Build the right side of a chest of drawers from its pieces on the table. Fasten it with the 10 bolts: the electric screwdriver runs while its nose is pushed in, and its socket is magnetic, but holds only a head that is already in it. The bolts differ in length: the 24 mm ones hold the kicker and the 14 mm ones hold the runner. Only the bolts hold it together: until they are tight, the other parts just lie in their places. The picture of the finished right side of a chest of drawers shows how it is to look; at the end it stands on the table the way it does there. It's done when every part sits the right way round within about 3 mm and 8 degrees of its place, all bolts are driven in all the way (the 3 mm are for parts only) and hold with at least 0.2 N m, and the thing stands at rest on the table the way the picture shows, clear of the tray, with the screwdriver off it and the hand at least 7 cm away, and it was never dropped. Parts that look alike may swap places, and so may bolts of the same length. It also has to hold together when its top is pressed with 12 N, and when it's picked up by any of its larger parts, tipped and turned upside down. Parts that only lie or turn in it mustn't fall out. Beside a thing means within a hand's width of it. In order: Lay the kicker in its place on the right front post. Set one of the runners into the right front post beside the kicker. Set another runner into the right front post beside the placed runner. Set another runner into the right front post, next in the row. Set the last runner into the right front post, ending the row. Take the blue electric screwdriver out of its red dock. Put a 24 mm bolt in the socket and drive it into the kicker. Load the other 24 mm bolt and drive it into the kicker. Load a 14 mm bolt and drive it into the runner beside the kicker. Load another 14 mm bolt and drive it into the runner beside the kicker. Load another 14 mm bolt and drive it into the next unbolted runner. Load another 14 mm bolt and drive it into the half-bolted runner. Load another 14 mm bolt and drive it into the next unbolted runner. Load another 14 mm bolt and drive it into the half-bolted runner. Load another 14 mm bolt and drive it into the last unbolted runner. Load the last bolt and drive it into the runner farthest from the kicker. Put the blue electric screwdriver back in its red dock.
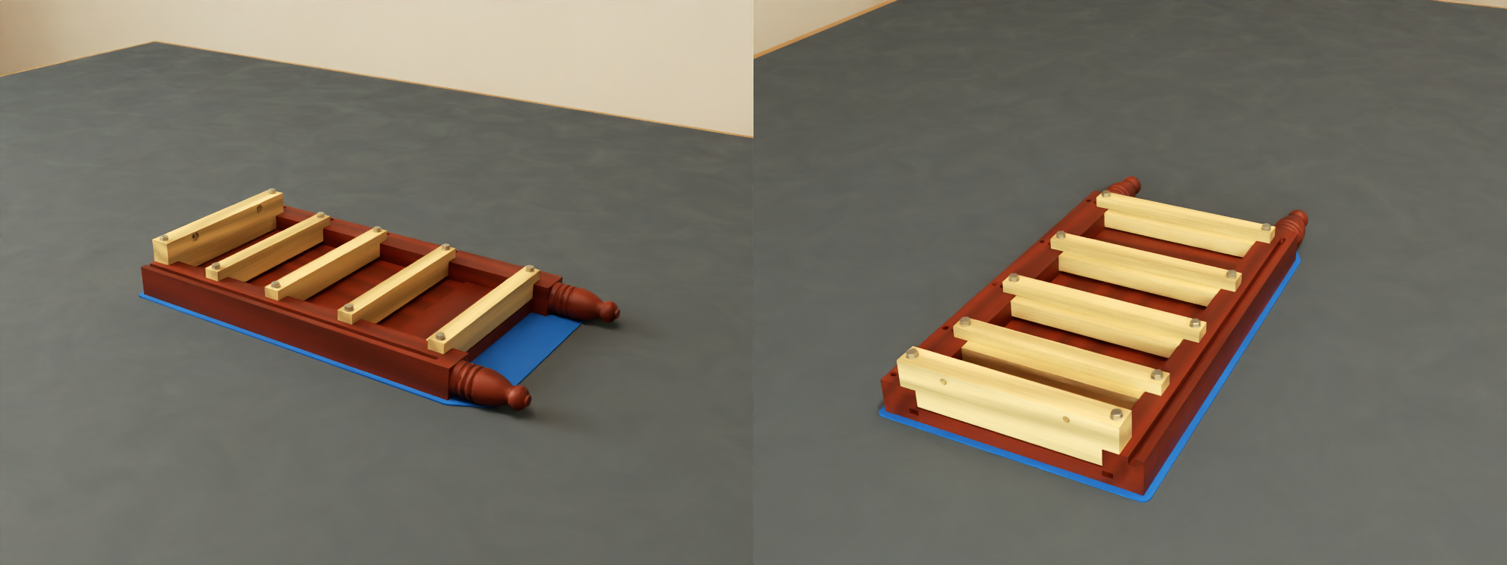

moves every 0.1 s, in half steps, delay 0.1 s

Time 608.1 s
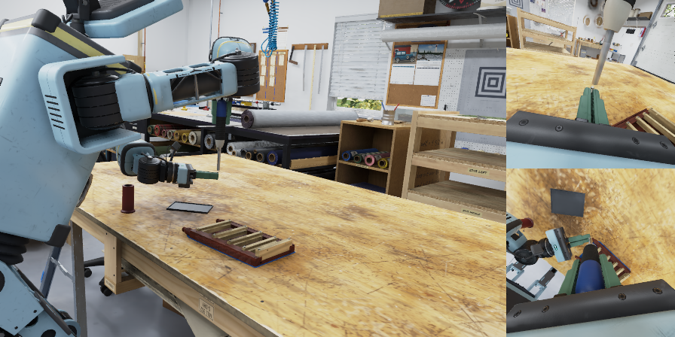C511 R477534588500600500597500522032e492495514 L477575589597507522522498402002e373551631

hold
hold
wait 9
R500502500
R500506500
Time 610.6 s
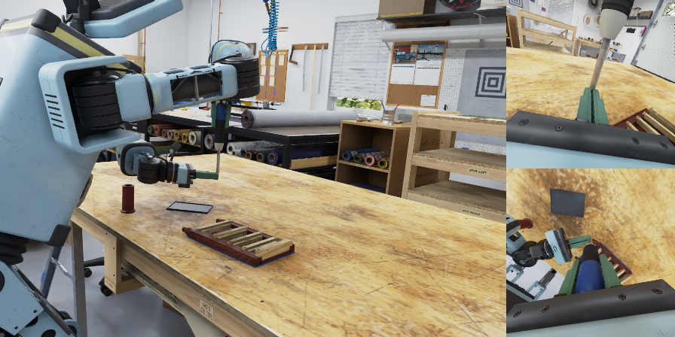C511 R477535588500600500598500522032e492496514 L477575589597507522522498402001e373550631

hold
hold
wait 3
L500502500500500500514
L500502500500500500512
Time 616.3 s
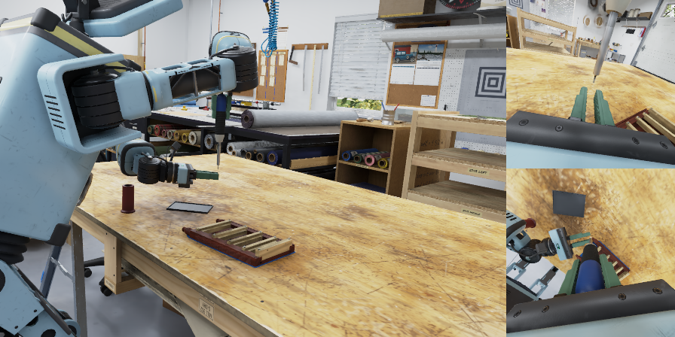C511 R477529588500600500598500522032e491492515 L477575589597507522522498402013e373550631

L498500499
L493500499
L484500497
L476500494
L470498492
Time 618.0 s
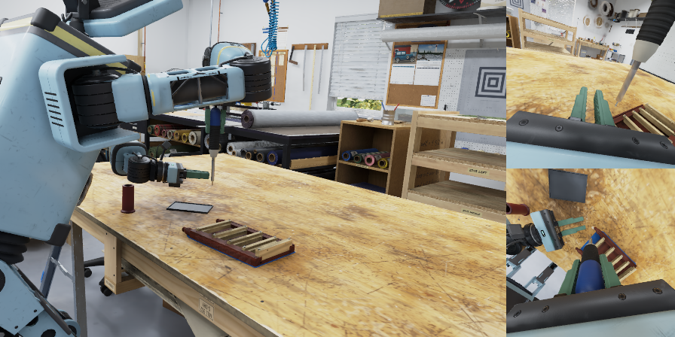C511 R473542569500600501598500522032e502500497 L470575587597507522522498402013e369551633

R488548428e520520441
R487548430
R489544437
R489544443
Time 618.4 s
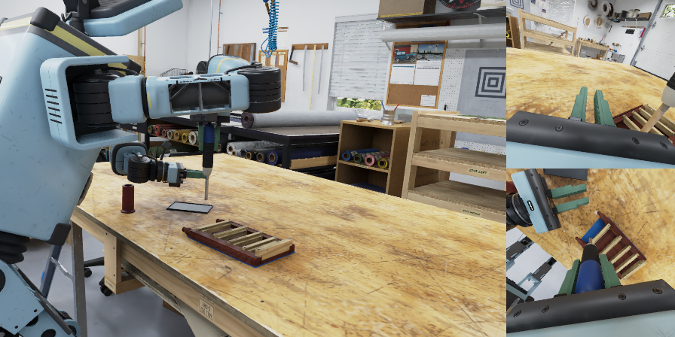C511 R470553554500600500598500522032e505505484 L470575587597507522522498402013e369551632

R493538454
R495532463
R496520475
R498512485
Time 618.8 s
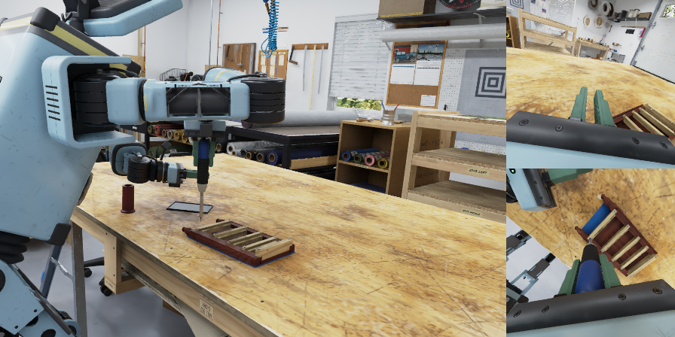C511 R469561544500600500598500522032e507509477 L470575587597507522522498402013e369551632

R498504493
hold
R500498500
hold
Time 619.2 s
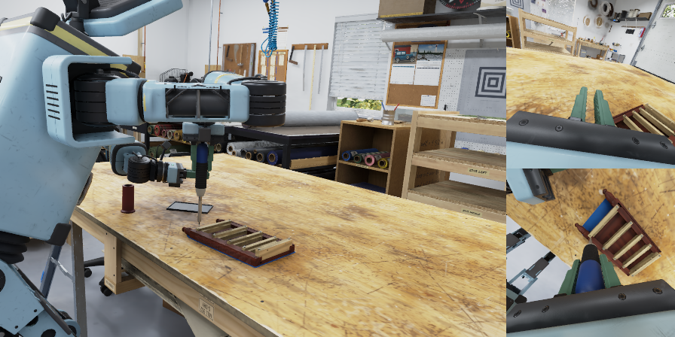C511 R469562543500600500598500522032e507510476 L470575587597507522522498402013e369551632

hold
hold
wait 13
R499500502
R496504507
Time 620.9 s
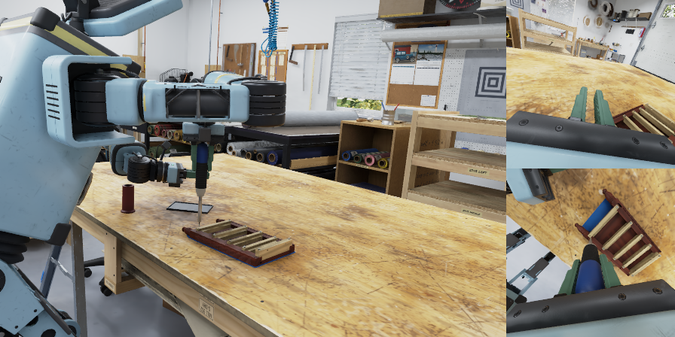C511 R469562543500600500598500522032e507510476 L470575587597507522522498402013e369551632

R496508510
R498508506
R499508502
R500508500
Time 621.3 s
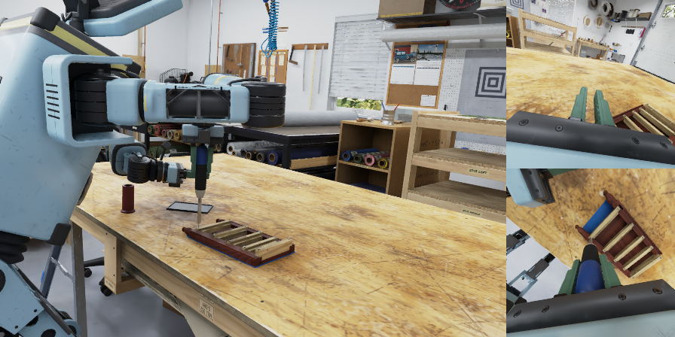C511 R468564544500600500598500522032e507511478 L470575587597507522522498402013e369551632

R500508500
R500508500
R498508499
R498506499
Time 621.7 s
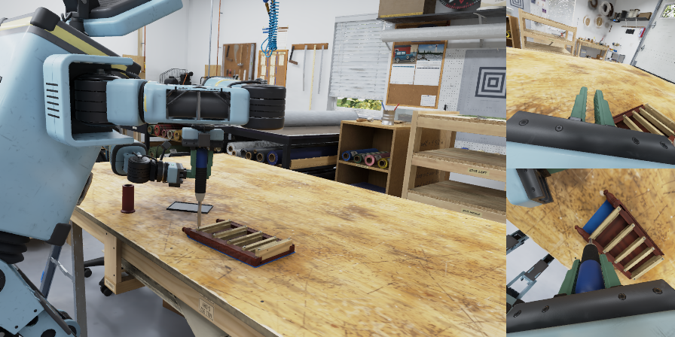C511 R468567544500600500598500522032e507512478 L470575587597507522522498402013e369551632

R500508500
R500508500
hold
R501506498
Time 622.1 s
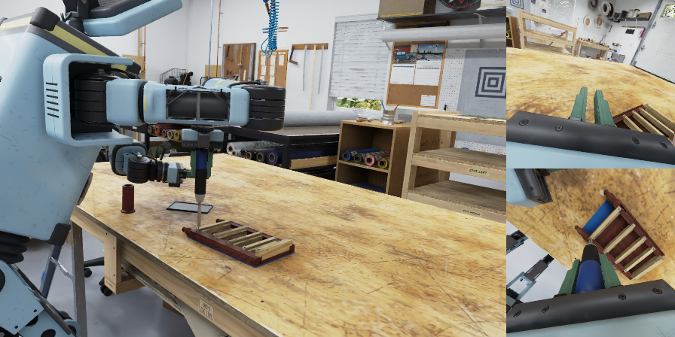C511 R468567544500600500598500522032e507512478 L470575587597507522522498402013e369551632

R501508498
hold
hold
R499508502
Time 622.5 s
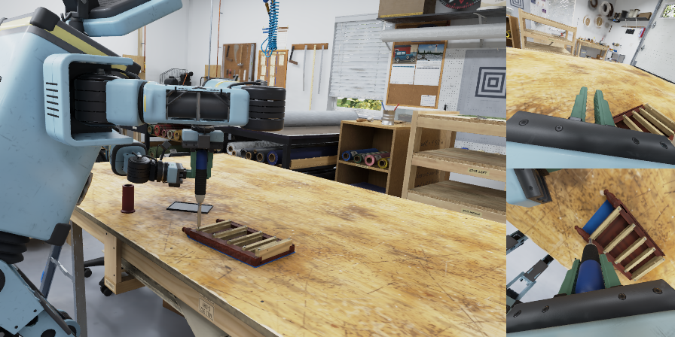C511 R468567544500600500598500522032e507513477 L470575587597507522522498402013e369551632

hold
hold
R498506499
hold
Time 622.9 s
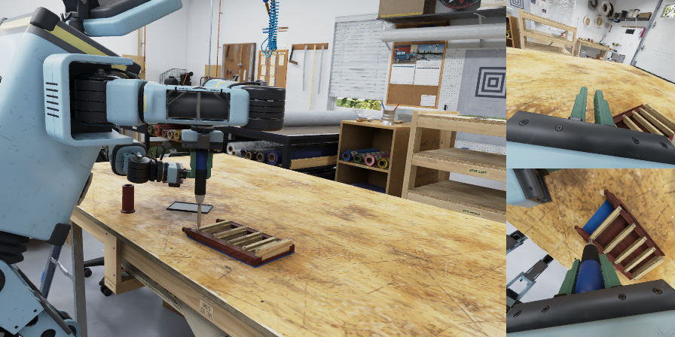C511 R468568544500600500598500522032e507513478 L470575587597507522522498402013e369551632

R498508499
R500508497
R503508497
hold
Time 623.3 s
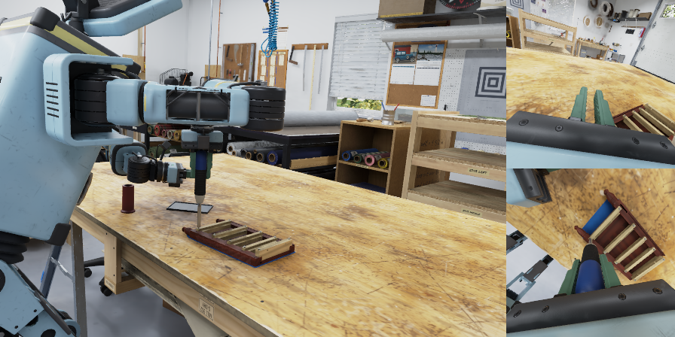C511 R468568544500600500598499522032e507513477 L470575587597507522522498402013e369551632

hold
R500508500
hold
R500508500
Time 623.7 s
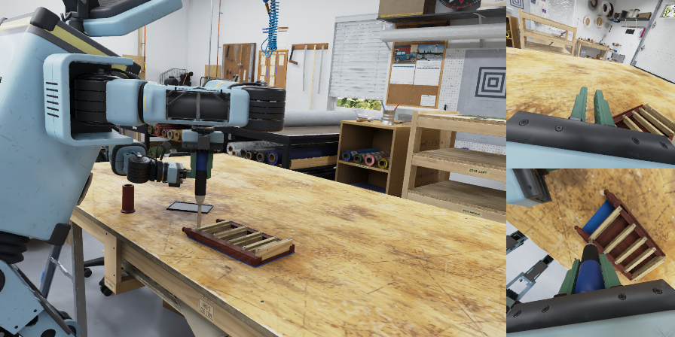C511 R468568544500600500598500522032e507513477 L470575587597507522522498402013e369551632

hold
hold
R500508500
hold
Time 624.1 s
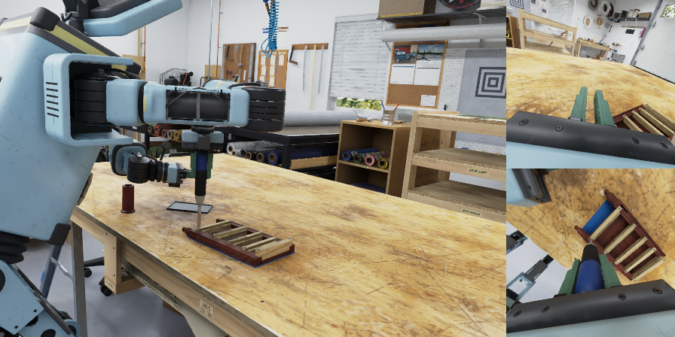C511 R468568544500600500598500522032e507513478 L470575587597507522522498402013e369551632

hold
R498508499
hold
R500508500
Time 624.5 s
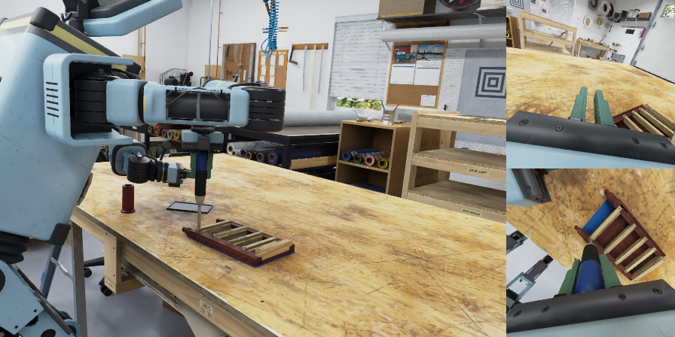C511 R468568544500600500598500522032e507513478 L470575587597507522522498402013e369551632

hold
hold
hold
R500508500
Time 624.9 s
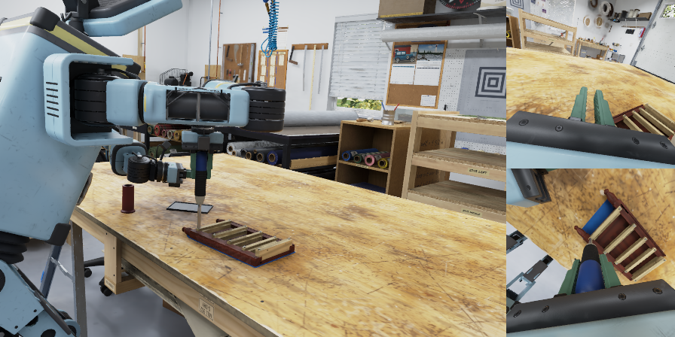C511 R468568544500600500598500522032e507513478 L470575587597507522522498402013e369551632

hold
hold
R500508497
hold
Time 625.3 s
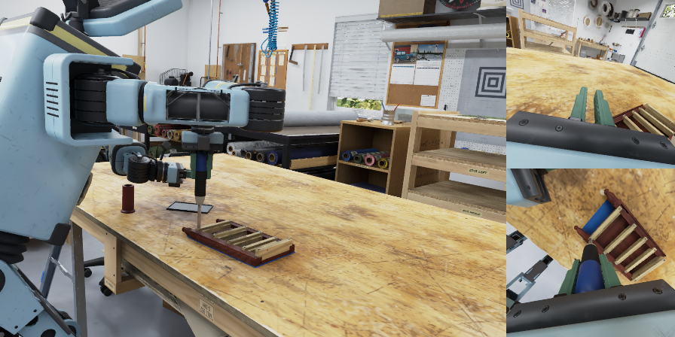C511 R468569544500600500598500522032e507513478 L470575587597507522522498402013e369551632

R500508500
R500508500
hold
hold
